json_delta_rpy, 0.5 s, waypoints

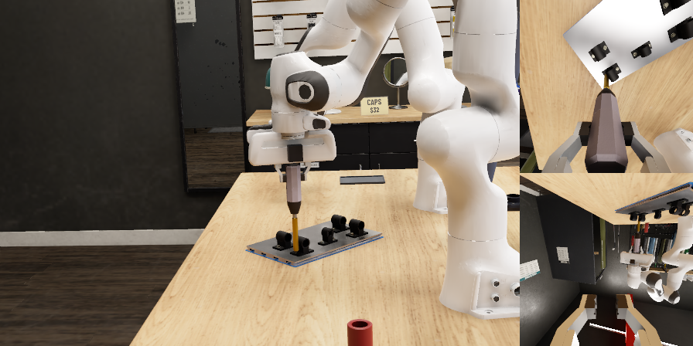R 505 -406 185, 24 95 -18, -97 24 0, 22. L 436 101 203, 1 -1 -100, -97 -24 0, 33. Camera 285 1829 600, 13 -97 -22, -99 -12 -5

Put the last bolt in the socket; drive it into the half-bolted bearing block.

{"right": {"position": {"x": 0.1, "y": 0.0, "z": 0.0}, "rotation": {"roll": 0.0, "pitch": 0.1, "yaw": 0.0}}, "left": {"position": {"x": -0.1, "y": 0.1, "z": -4.8}, "rotation": {"roll": -0.1, "pitch": 0.2, "yaw": 0.0}, "grip": 0.28}}
